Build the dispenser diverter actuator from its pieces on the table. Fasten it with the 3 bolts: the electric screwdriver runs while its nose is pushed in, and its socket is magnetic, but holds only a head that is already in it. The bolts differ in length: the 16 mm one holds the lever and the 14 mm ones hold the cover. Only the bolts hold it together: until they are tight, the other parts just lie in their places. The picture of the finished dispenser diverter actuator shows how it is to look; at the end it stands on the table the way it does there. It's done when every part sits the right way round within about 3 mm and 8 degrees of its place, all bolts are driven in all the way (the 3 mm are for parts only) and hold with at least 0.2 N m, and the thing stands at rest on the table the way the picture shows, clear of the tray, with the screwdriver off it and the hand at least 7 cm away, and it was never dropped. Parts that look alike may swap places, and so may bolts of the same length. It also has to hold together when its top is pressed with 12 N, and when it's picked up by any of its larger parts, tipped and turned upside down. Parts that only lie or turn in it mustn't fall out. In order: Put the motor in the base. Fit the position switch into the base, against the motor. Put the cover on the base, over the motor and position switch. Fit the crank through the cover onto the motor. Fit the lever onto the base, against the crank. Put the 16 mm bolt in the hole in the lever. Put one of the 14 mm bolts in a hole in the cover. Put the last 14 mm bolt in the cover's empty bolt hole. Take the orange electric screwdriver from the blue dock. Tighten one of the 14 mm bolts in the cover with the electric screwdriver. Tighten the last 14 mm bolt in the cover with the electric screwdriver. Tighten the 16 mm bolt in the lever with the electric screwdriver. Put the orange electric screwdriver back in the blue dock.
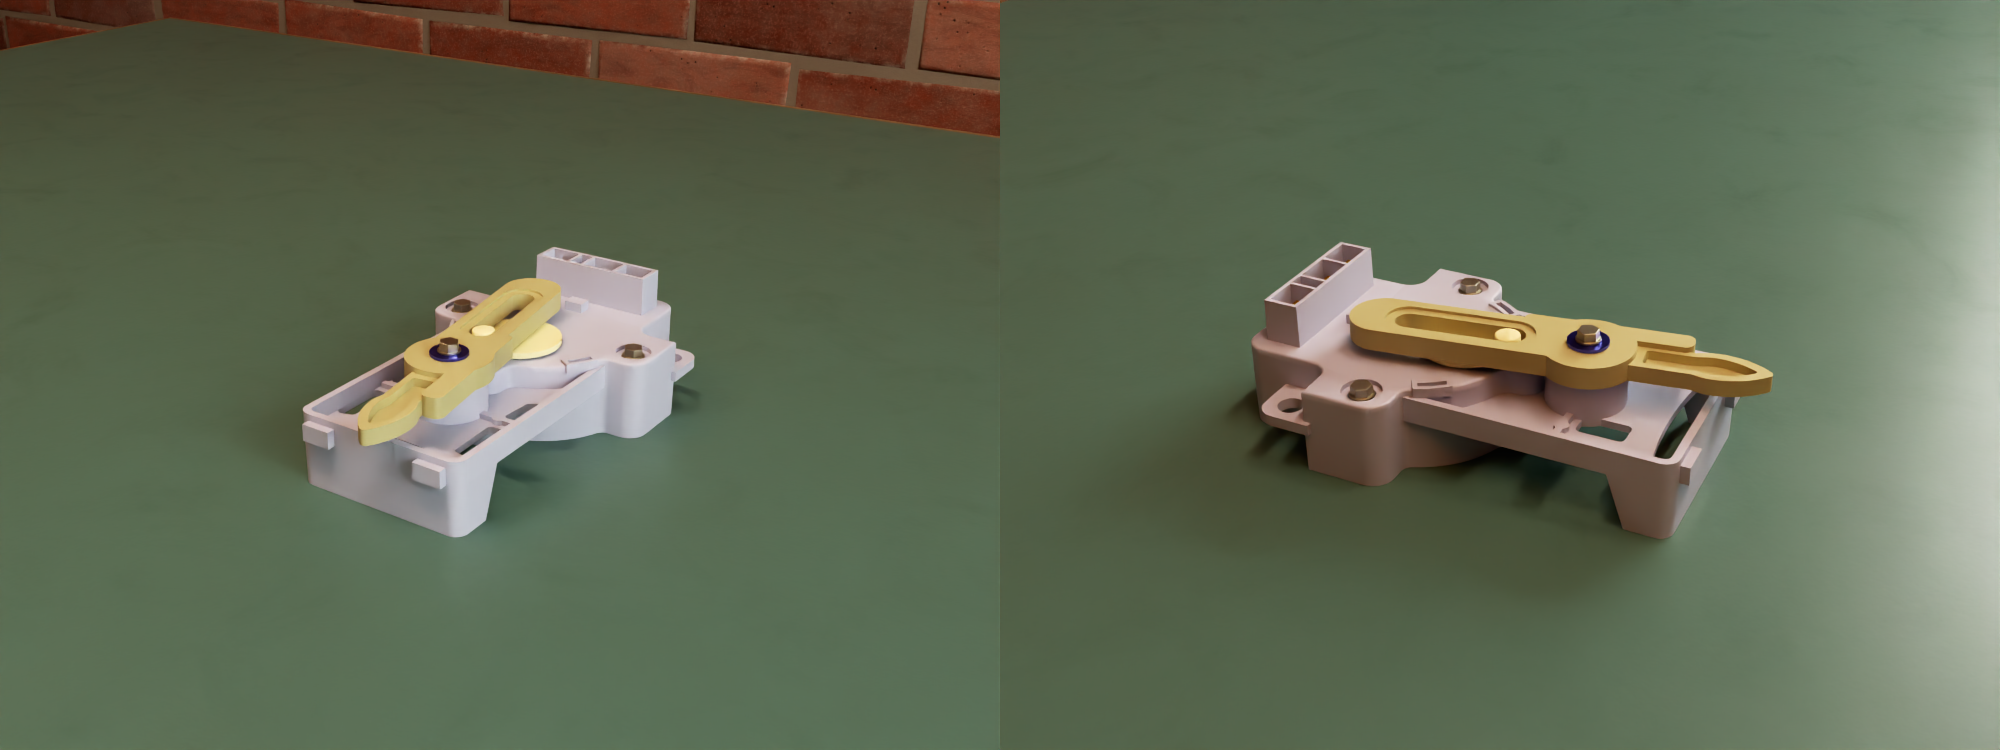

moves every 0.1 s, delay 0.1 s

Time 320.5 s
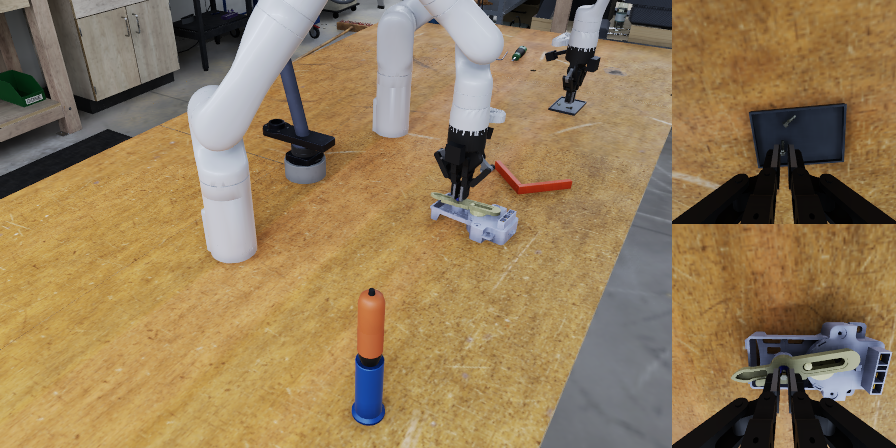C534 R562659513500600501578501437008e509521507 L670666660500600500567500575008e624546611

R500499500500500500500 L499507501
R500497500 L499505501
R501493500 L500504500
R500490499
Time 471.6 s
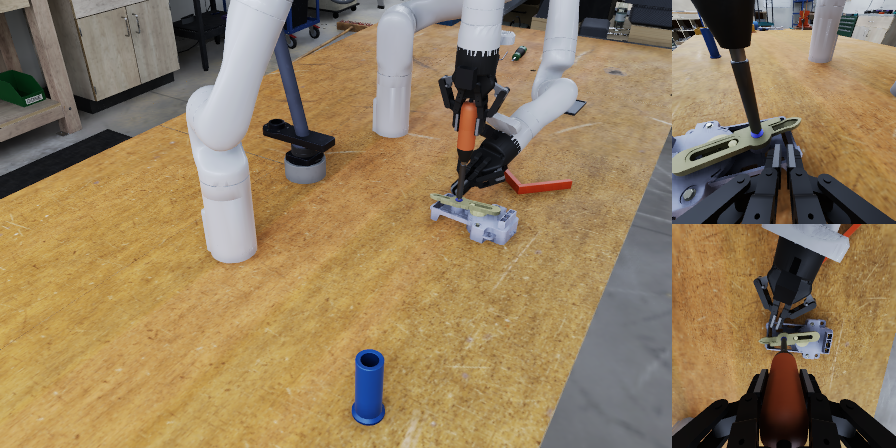C534 R563621514500600500584500446034e491510507 L564663525428546448441499581006e630559607

R499510500
hold
R499510500
hold
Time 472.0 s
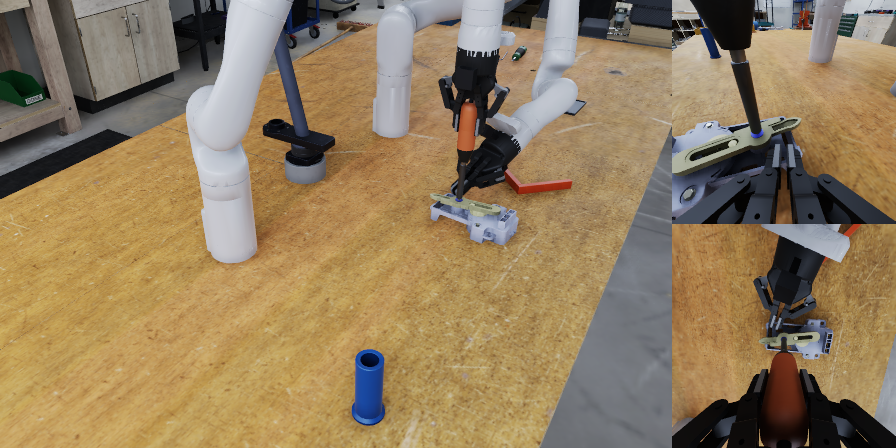C534 R563621514500600500584500446034e491510507 L564663525428546448441499581006e630559607

R499510500
R499511500
hold
hold
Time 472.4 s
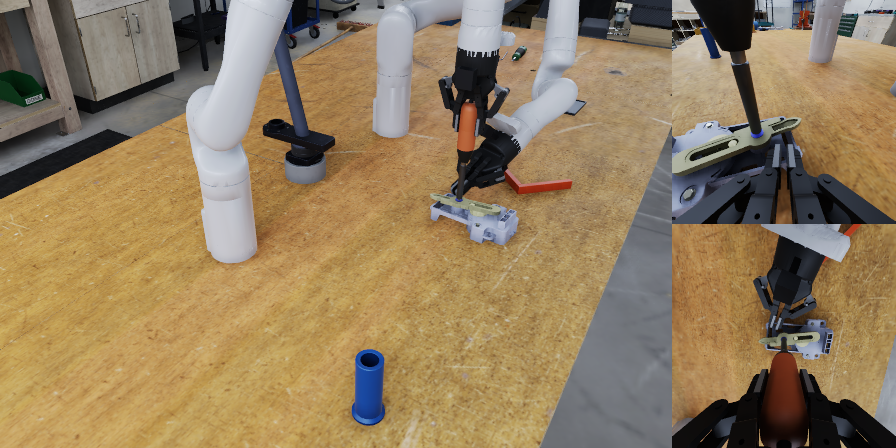C534 R563622514500600500584500446034e491510507 L564663525428546448441499581006e630559607

hold
hold
hold
hold
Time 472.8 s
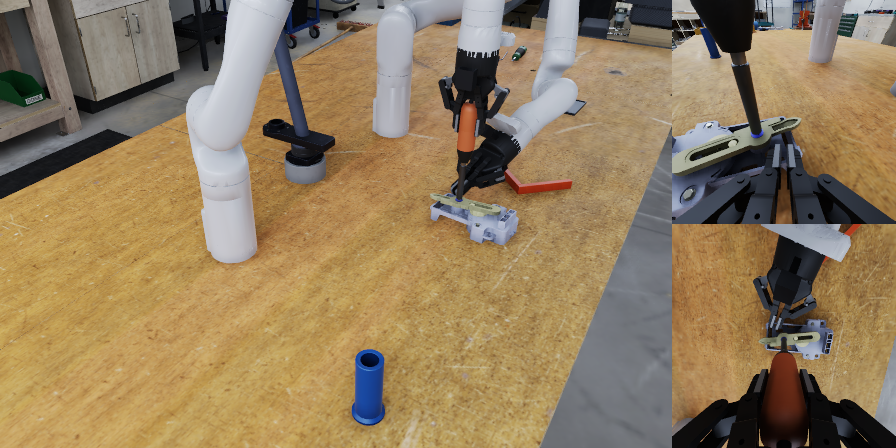C534 R563622514500600500584500446034e491510507 L564663525428546448441499581006e630559607

R499511500
hold
hold
hold
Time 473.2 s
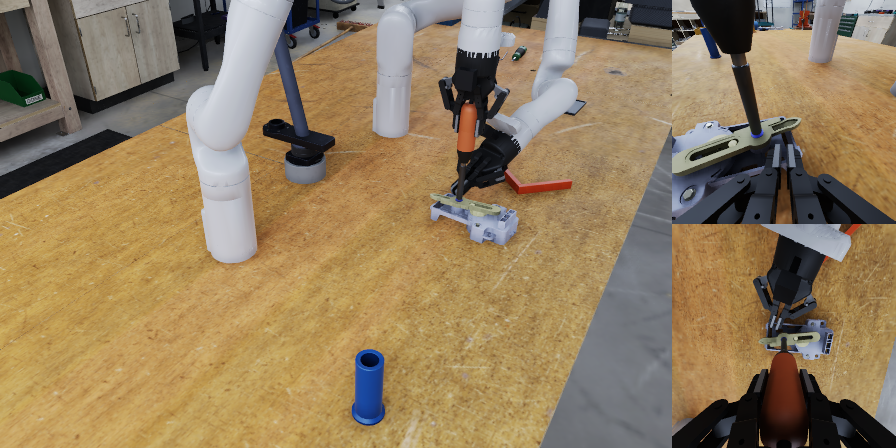C534 R563622514500600500584500446034e491510507 L564663525428546448441499581006e630559607

hold
R499511500
hold
hold
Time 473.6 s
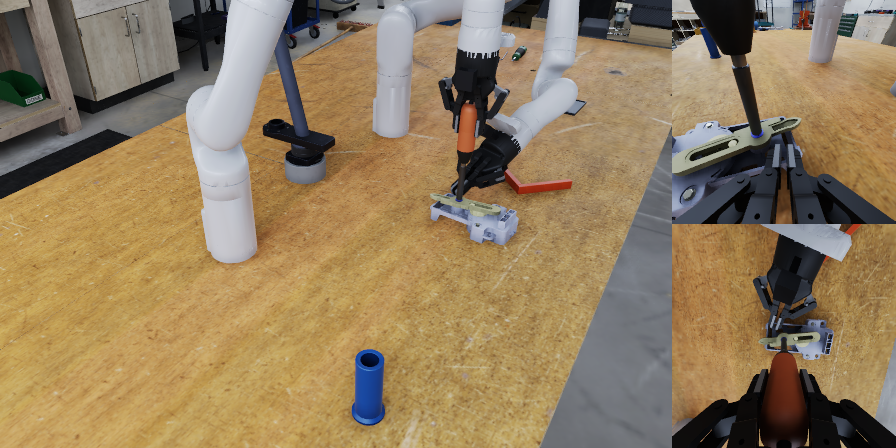C534 R563622514500600500584500446034e491510507 L564663525428546448441499581006e630559607

hold
hold
hold
R499511500
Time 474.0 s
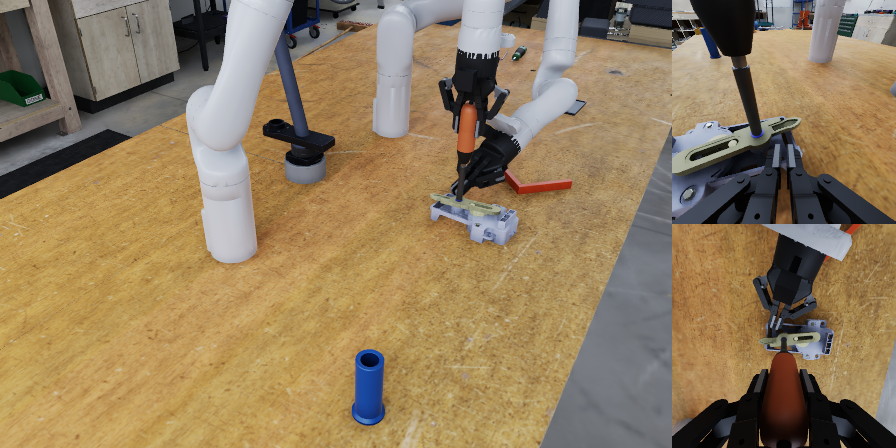C534 R563622514500600500584500446034e491510507 L564663525428546448441499581006e630559607

hold
hold
hold
R499510500
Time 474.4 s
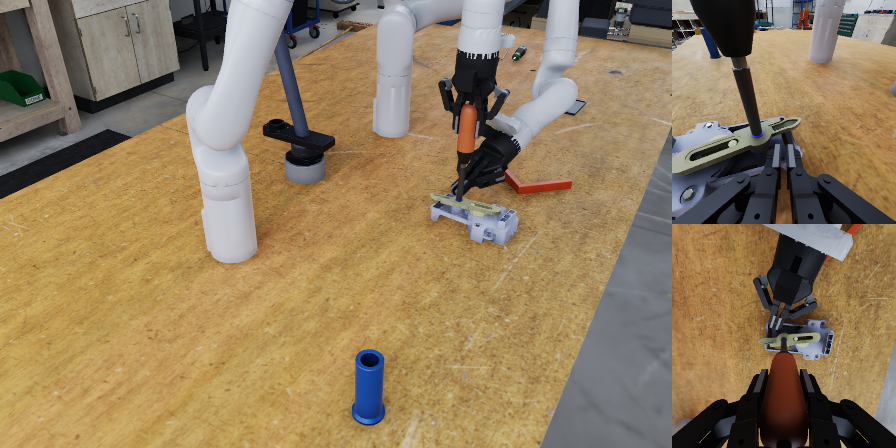C534 R563622514500600500584500446035e491510507 L564663525428546448441500581006e630559607

hold
hold
hold
R499511500
hold
hold
R499510500
hold
hold
R499511500
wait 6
Re503501498
hold
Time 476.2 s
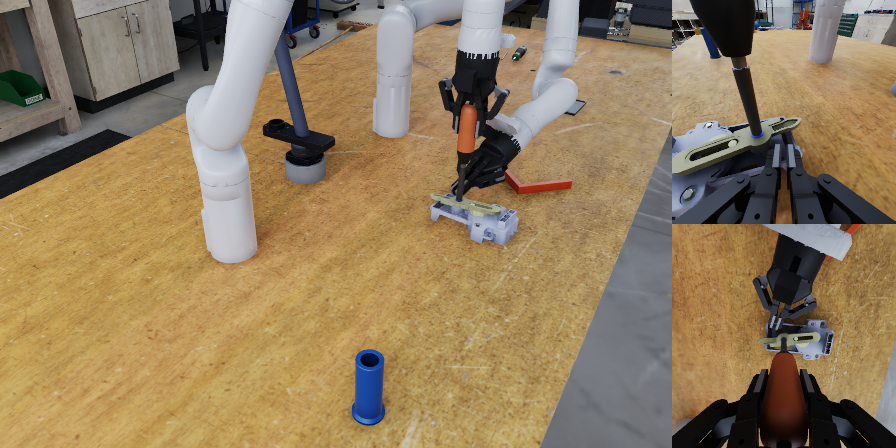C534 R563622514500600500584500446035e491510507 L564663525428546448441500581006e630559607

hold
hold
hold
hold
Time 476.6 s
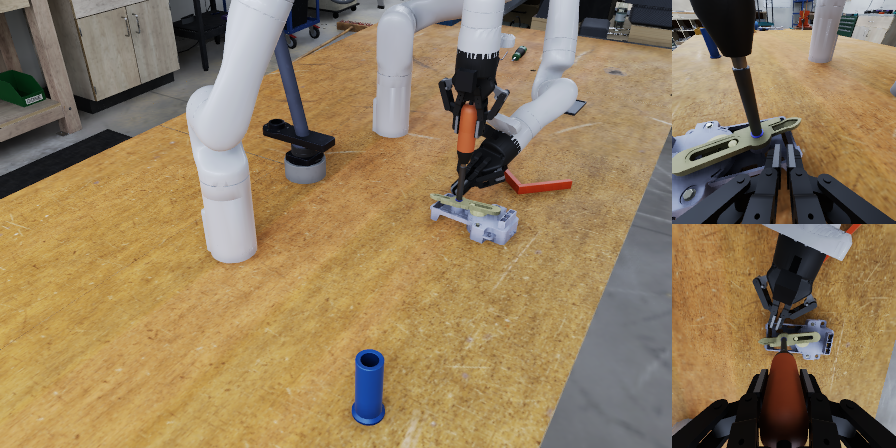C534 R563622514500600500584500446035e492510506 L564663525428546448441499581006e630559607

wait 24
R499509500
R499508500
R499504500
R499500500
R499492499
R500486499
R498478494
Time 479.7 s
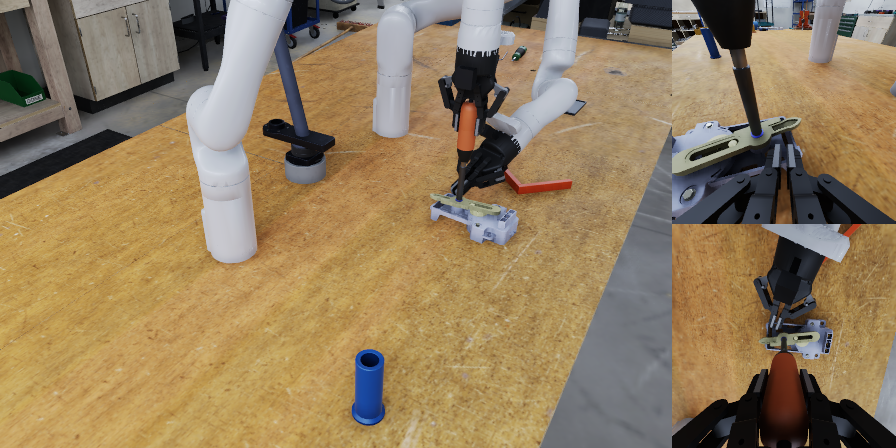C534 R563621514501600500584499446035e491510506 L564663525428546448441499581006e630559607

R497475487
R492481476
R488485469 L500506501501500499525
R484490462 L500505501
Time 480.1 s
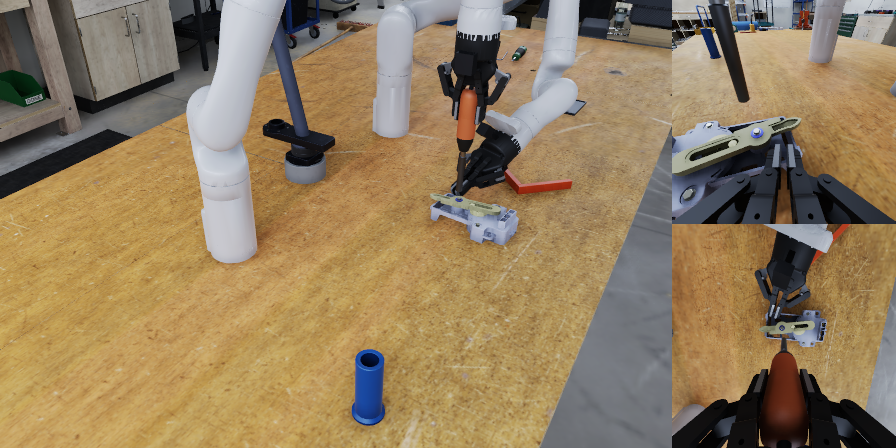C534 R560612507500600500584500446035e486507503 L564663525428546448441499581006e630559607

R483494457 L501503501
R482495453 L499500503
R482493453 L500493502500500500500
R482491454 L502485503
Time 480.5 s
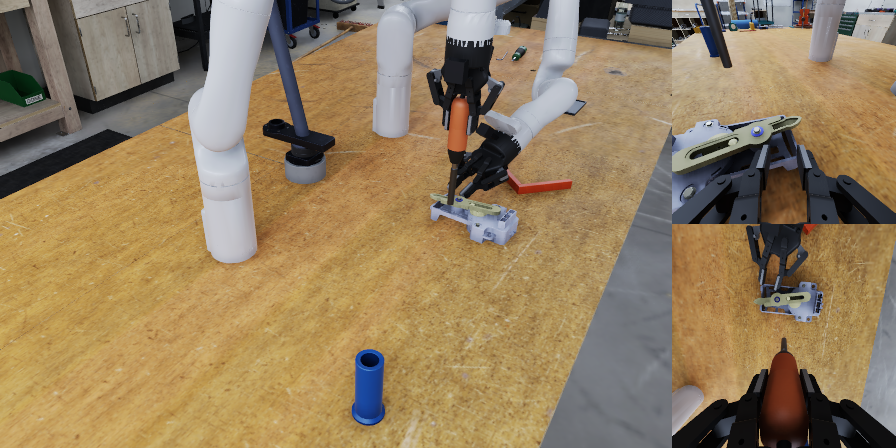C534 R552610489500600500584500446035e479504495 L564663525428547448441499581031e630559607

R483491456 L505478505
R482492456 L510473508
R483493455 L513470511
R482494454 L517467512
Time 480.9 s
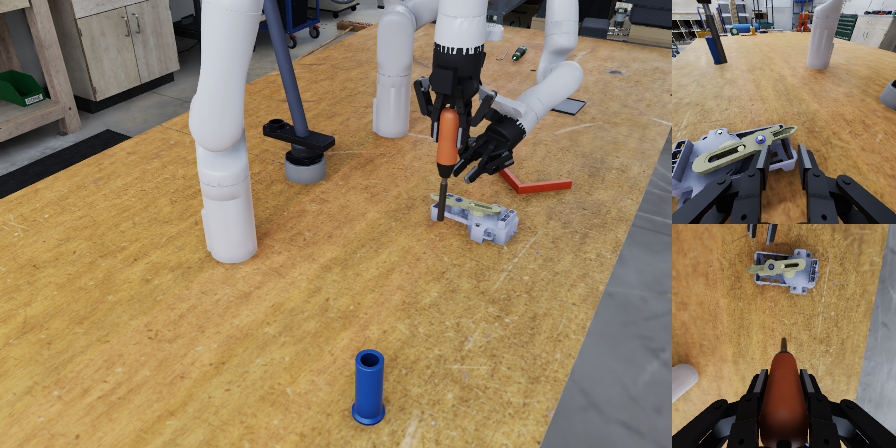C534 R544607470500600500584500446035e473501490 L567653528428547448441500581031e626551610

R483494453 L518463512
R483494453 L517466511e480472511
R482494453 L513471511
R481493453 L509479508
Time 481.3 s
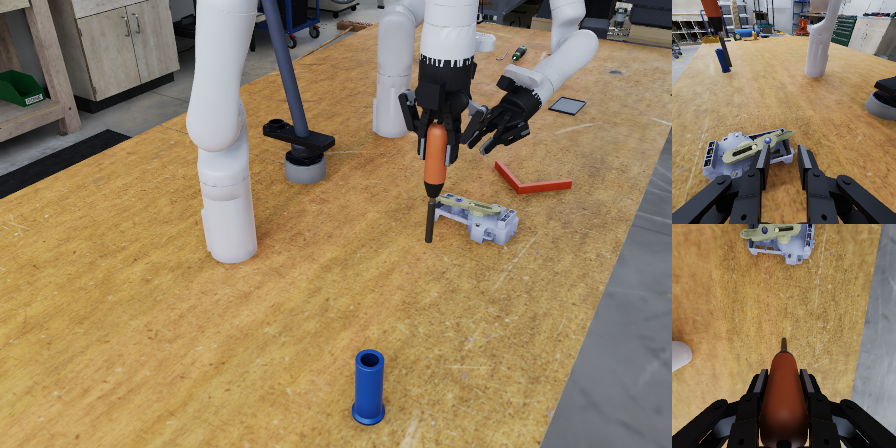C534 R536604450500600500584500446035e470501485 L574639533429547448441500581031e618538617

R481492454 L506487506
R482493455 L502494503
R483495455
R483496454
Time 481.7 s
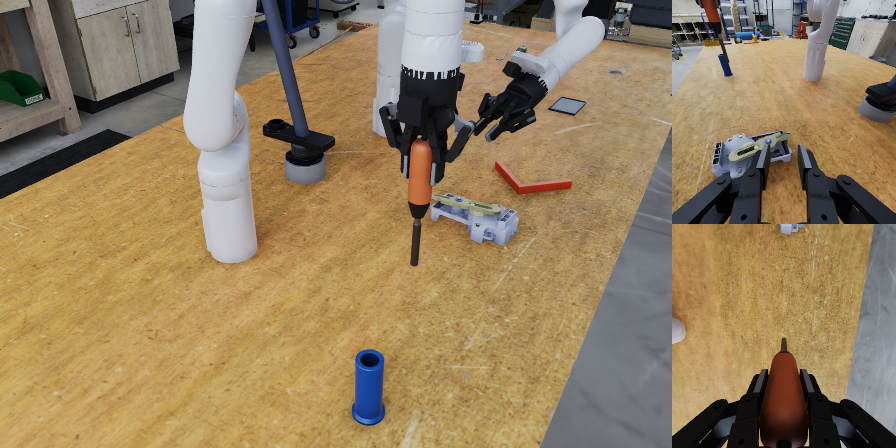C534 R528602431500600500584500446035e470501481 L577634535428547448441500581031e615533619

R481496453 L500500500
R480495454
R480495455
R481495456
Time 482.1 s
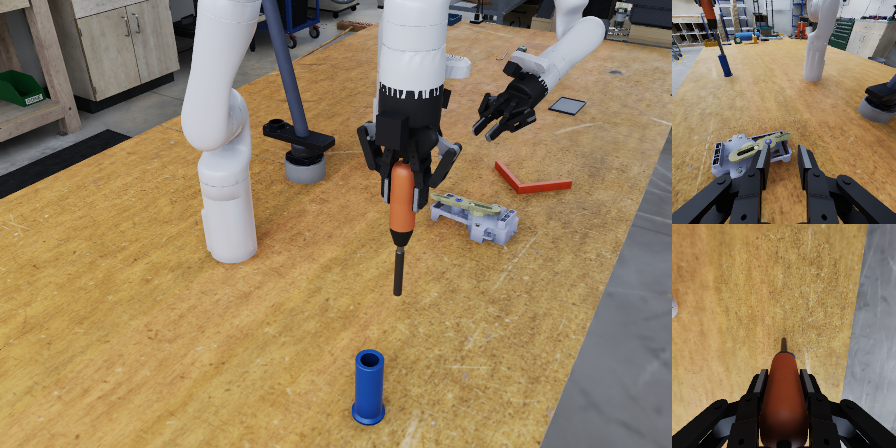C534 R520600412500600500584500446035e474502475 L577634535428546448441500581031e615533619

R482496454499501500500
R484497458
R486500465
R491503475
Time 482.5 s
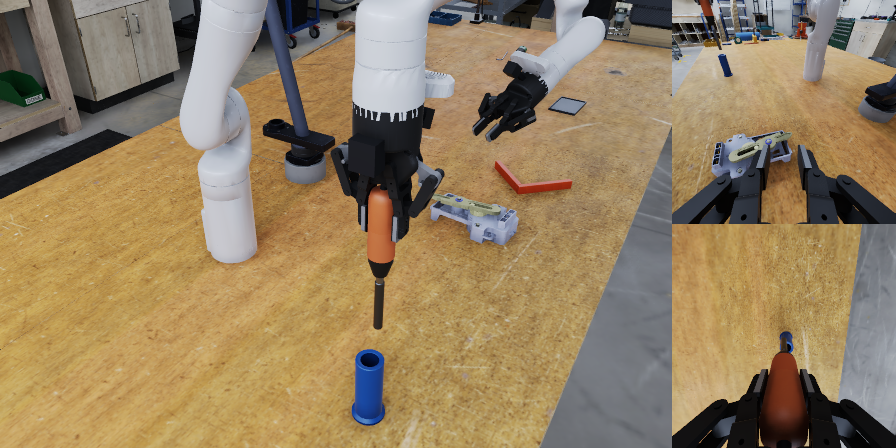C534 R512599394500600500584500445035e479505465 L577634535428546448441500581031e615534619

R493507484
R497508492
R498507497
hold
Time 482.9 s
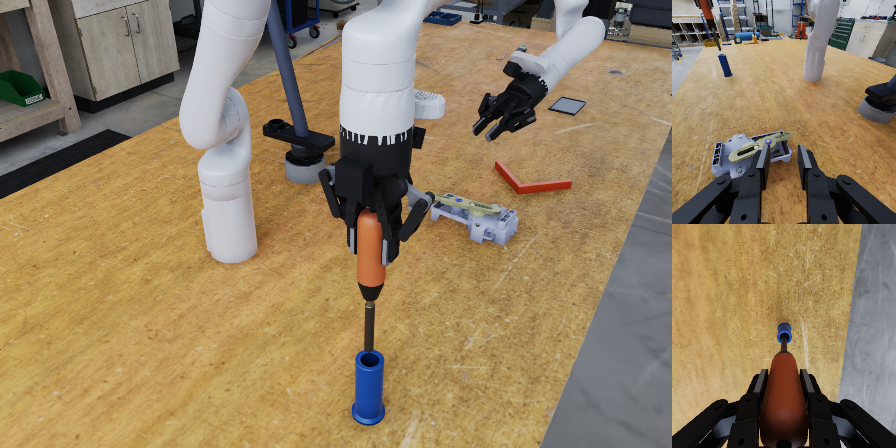C534 R509602388500600500584500445035e481507460 L577634535428546448441500581031e615534619

hold
hold
R500499500
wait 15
R501501501
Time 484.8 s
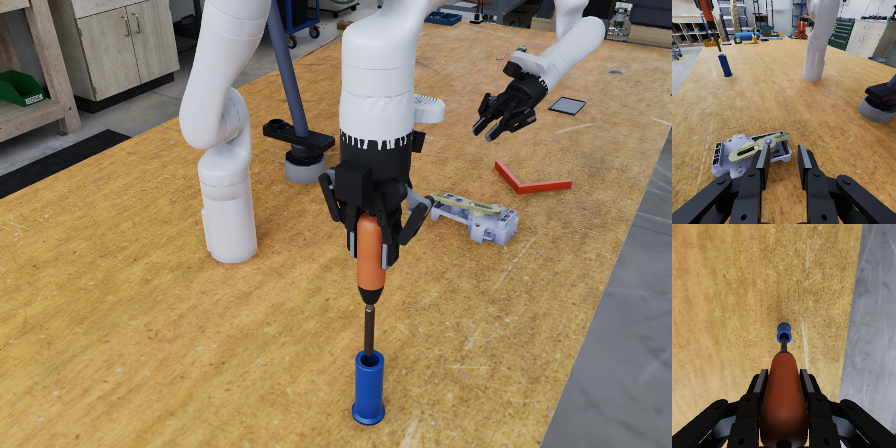C534 R509603388500600499584500445035e481507460 L577634535428546448441500581031e615534619

R502503501501499500500
R502507502
R500511501
R499515501
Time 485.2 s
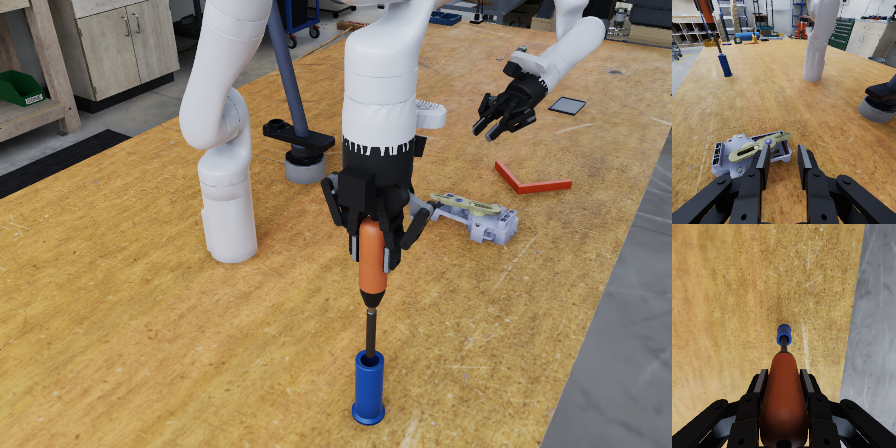C534 R510605388500600501584500446035e482508459 L577634535428546448441500581031e615534619

R500520501
R500525500
R501530500
R500532499e512507494
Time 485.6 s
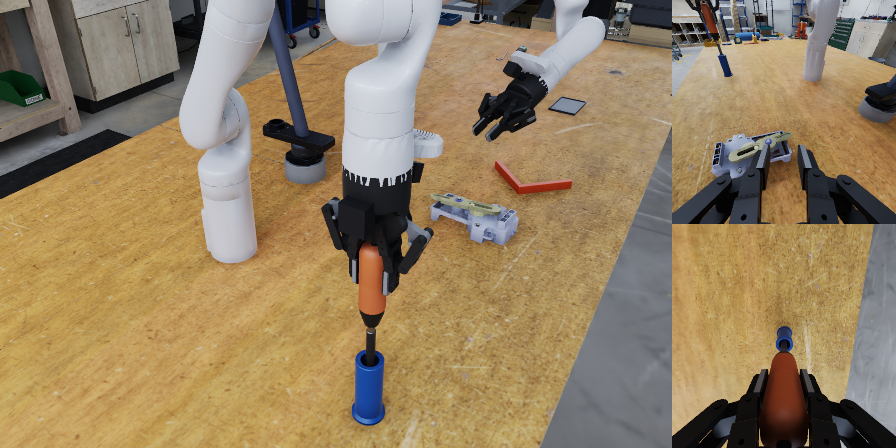C534 R510615389500600500584500446035e484509458 L577634535428546448441500581031e615534619

R499531500
R500526499
R501521499
R502514500
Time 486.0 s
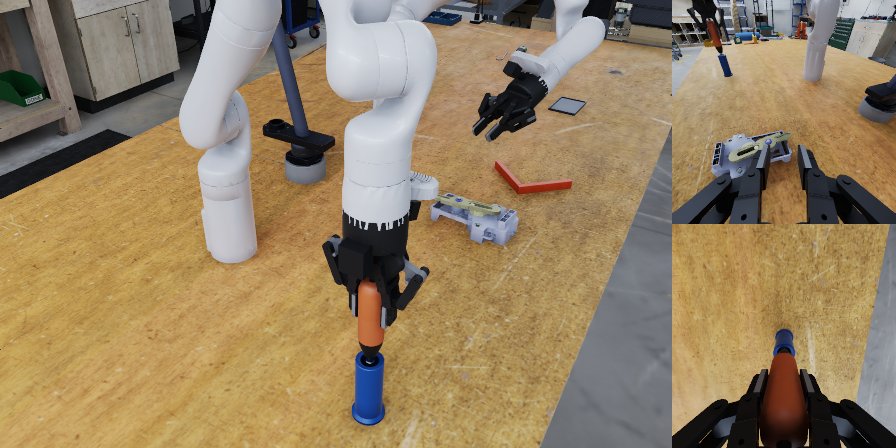C534 R510628388500600500584500446035e488512455 L577634535428546448441500581031e615534619

R500509501
R501504501
hold
hold
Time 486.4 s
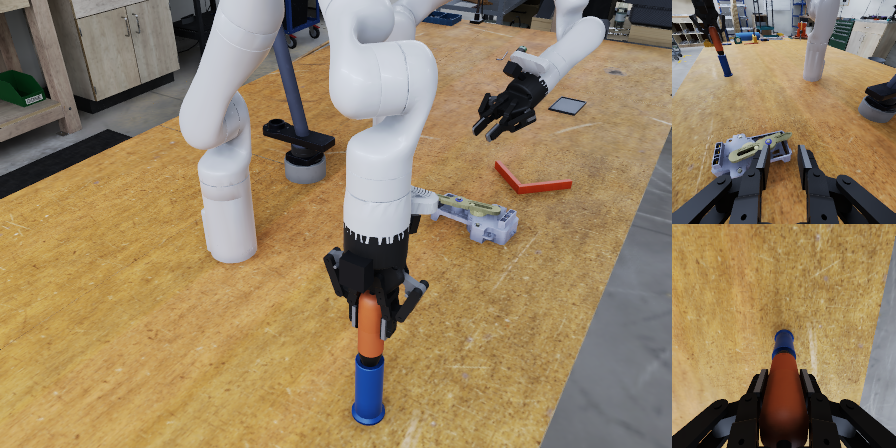C534 R510632388499600500584501446035e490513454 L577634535428546448441500581031e615534619

R502501501501500499526
hold
hold
R499500500500500500500
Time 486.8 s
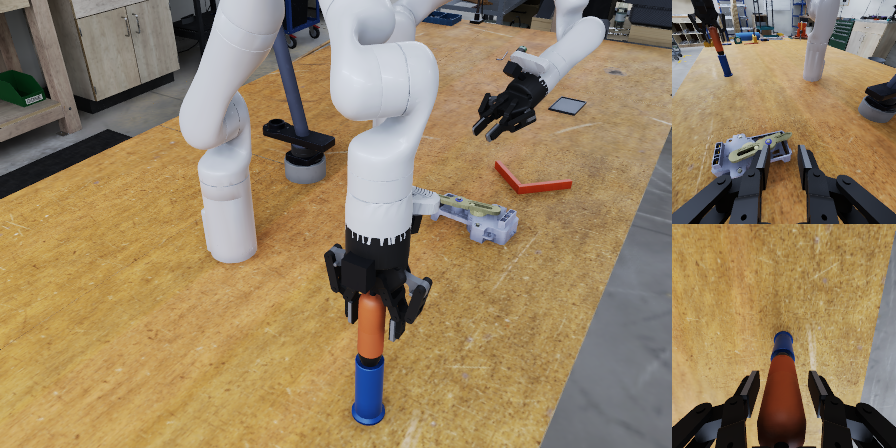C534 R510632388500600500584501446061e490513453 L577634535428546448441500581031e615534619

R499499500
R499495500
R499488500
R499478500
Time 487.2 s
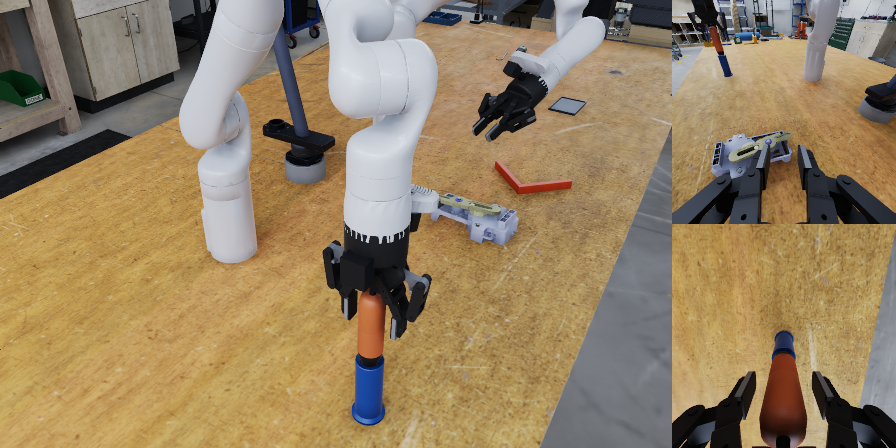C534 R510631388500600500584501446061e490513453 L577634535428546448441500581031e615534619

R500470500
R500465500
R500464500
R500467500
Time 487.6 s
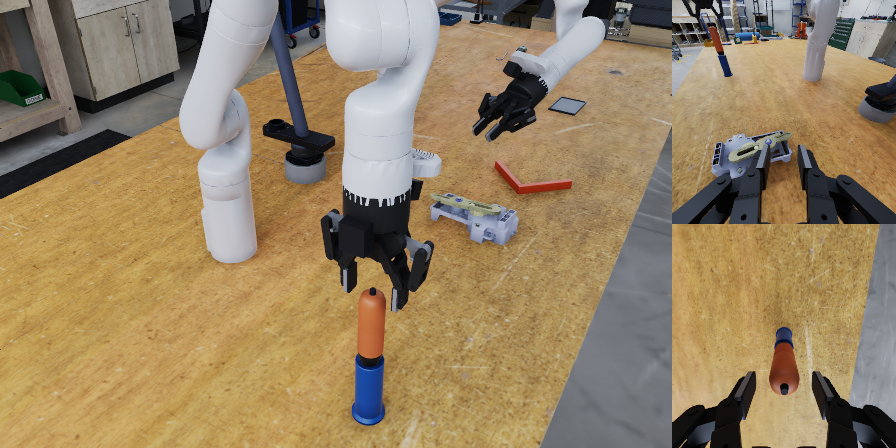C534 R510617388500600500584500446061e486510457 L577634535428546448441500581031e615534619

R500474500
R501482500
R500490499
R500496499
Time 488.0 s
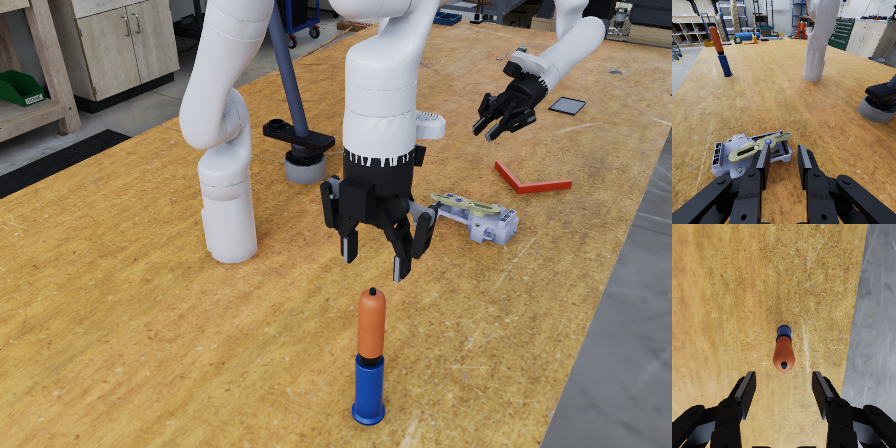C534 R510607388500600500584500446061e483508459 L577634535428546448441500581031e615534619

hold
hold
R500500500
hold
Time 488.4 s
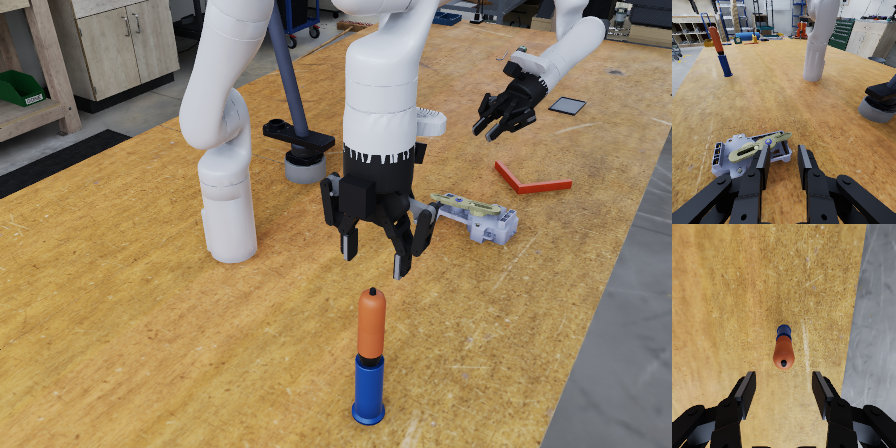C534 R510607388500600500584500446061e483508459 L577634535428546448441500581031e615534619

hold
hold
hold
hold
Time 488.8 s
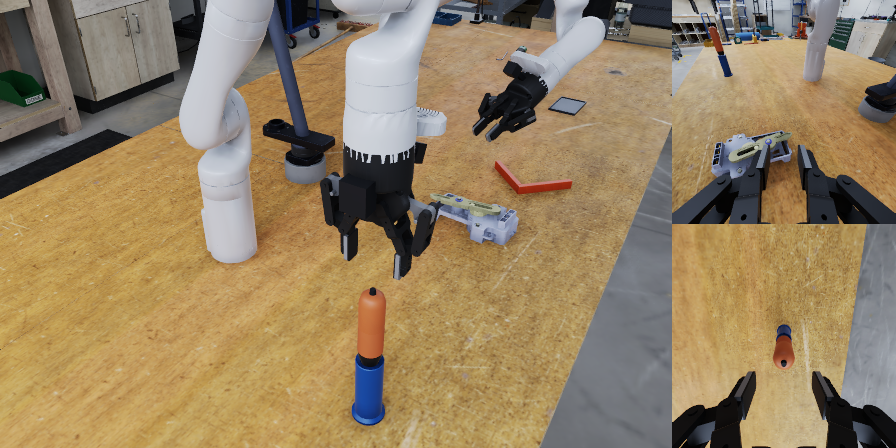C534 R510607388500600500584500446061e483508459 L577634535428546448441500581031e615534619

done
